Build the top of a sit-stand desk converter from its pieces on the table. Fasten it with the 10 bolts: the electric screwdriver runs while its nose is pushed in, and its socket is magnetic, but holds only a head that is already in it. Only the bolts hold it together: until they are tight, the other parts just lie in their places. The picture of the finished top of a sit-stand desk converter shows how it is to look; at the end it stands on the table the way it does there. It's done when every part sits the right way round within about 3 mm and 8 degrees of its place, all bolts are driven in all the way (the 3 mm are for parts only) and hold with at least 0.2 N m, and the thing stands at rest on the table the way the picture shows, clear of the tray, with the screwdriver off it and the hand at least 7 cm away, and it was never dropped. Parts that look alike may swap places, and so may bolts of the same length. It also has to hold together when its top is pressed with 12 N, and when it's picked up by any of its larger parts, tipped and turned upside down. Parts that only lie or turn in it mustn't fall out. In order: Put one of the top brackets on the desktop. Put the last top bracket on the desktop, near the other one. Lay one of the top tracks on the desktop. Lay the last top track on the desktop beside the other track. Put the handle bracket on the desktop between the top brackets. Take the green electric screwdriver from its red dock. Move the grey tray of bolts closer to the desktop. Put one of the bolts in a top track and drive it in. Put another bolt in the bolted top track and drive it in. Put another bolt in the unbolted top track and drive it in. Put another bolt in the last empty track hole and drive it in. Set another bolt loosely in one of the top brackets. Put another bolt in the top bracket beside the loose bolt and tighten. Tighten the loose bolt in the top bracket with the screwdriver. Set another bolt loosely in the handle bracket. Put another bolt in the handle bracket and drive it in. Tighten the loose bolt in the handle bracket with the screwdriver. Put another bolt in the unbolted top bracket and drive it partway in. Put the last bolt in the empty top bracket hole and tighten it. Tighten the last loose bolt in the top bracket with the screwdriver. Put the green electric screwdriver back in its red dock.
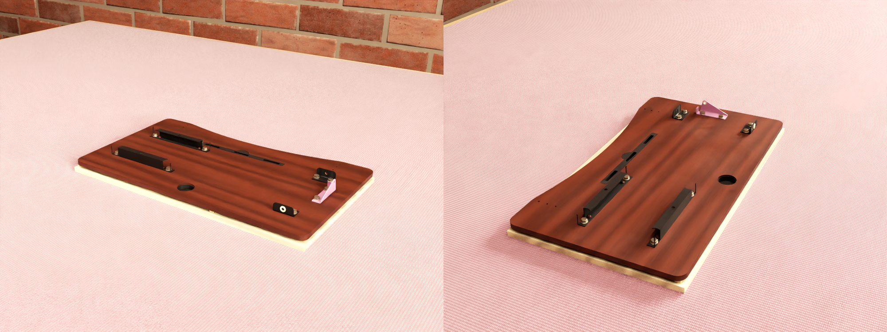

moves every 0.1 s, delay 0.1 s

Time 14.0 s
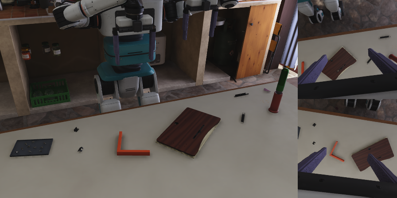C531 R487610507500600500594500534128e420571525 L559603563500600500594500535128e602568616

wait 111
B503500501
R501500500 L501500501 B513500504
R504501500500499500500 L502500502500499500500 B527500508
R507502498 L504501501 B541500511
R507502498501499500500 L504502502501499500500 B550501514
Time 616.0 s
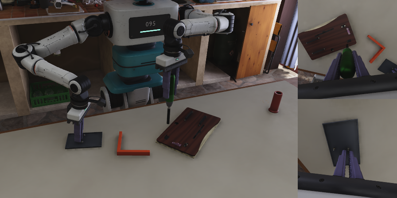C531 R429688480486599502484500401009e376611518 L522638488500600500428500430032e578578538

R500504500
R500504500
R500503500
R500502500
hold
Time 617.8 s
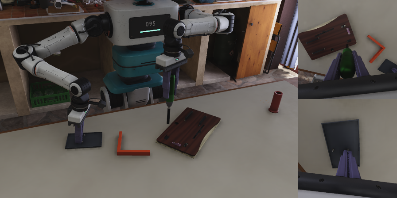C531 R429690479486599502486500401002e376612518 L522638488500600500428500430032e578578538

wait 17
R500500500500500500492
R500499500
R500497500
R500492500
R501488500
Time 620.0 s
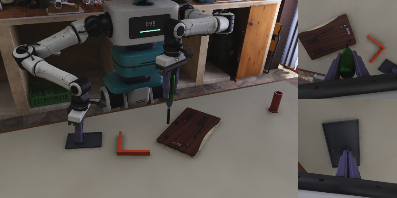C531 R429689480486599502486500401002e376612518 L522638488500600500428500430032e578578538

R507485500502498498500
R515483501504496495500
R526487501507493491500
R536491501509491487500
R547497502511489484500
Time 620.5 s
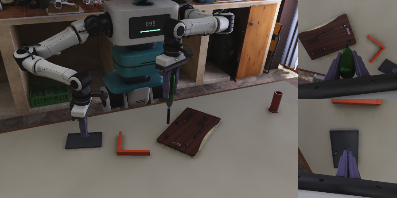C531 R440681480499599511496511401002e379615515 L522638488500600500428500430032e578578538

R553500503512488481500
R555501503511487479500
R556501502510487478500e528528491
R555501502509488477500
R554500503508489477500
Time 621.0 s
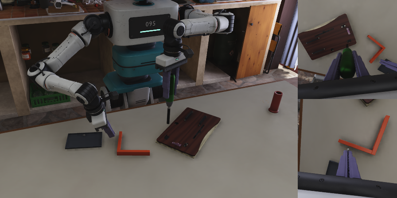C531 R470682481531588535528526408002e395630508 L522638488500600500428500430032e578578538

R554498503507490476500
R554498503506490476500
R554498501505491475500
R553498501504492475500
R550498502503494476500
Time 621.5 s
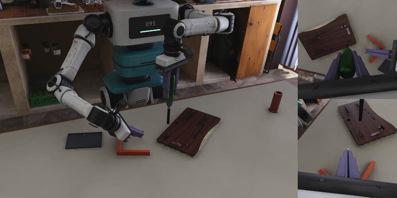C531 R500681481559561553556516419002e414641505 L522638488500600500428500430032e578578538

R547497502502495478500
R540497504502497483500
R532498507501498488500
R523498508500499493500
R515498508500500497500
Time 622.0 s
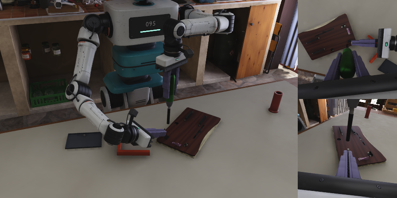C531 R520680483570541558563501423002e428645505 L523638488500600500428500430032e578578538

R509498506
R505499505
hold
hold
hold
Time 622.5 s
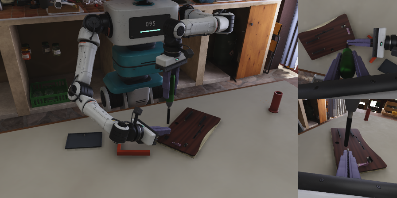C531 R524679486571540558563500423002e430647506 L522638488500600500428500430032e578578538

R500500500
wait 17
L500500500
L500500499
L501501498
L502501497
L503502497
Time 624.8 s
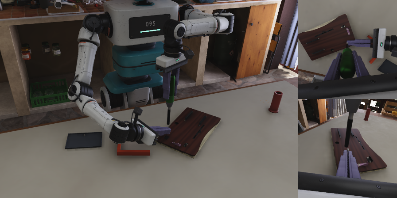C531 R524679486571540558563500423002e430647506 L523638487500600500428500430032e578579538

L503503498
R500499500 L502503498
L501502499
L500501500
L500501500
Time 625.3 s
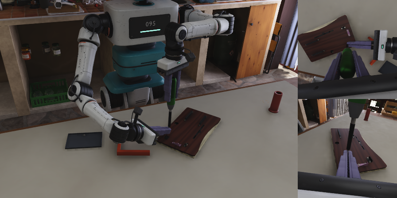C531 R524679486571540558563500423002e430647506 L524640487500600500428500430032e578580538

L500501500
hold
hold
L500501500
hold
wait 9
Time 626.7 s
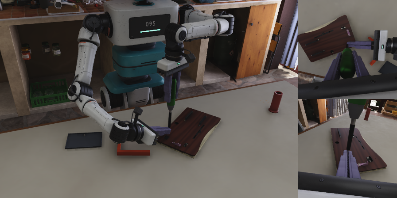C531 R524679486571540558563500423002e430647506 L524641487500600500429500430032e578580538

L500500500500504500500
L500500500500509500500
L500500501500517500500
L500501501500525500500
L500501500500531500500
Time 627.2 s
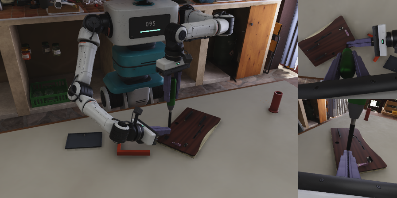C531 R524679486571540558563500423001e430647506 L524641487500600500416500446032e578580538

L501501500500534500500
L500501500500525500500
hold
L500501500500491500500
L500501500500475500500
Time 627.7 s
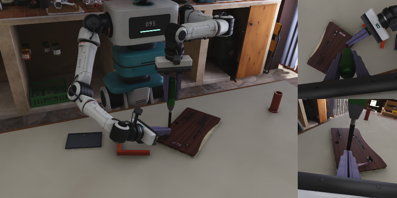C531 R524679486571540558563500423002e430647506 L524641487500600500402500481032e578581538

L500501500500464500500
L500501500500458500500
L500500500500457500500
L500500500499457500500
L499501500500459500500
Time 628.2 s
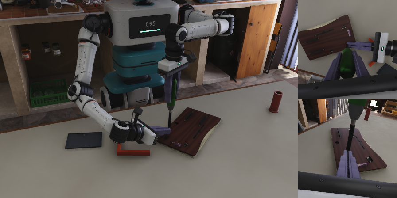C531 R524679486571540558563500423001e430647506 L524641487500600500439500421032e578580538

L499500500500462500500
L499500500500475500500
L500499500
L500499500500509500500
L500499500500526500500
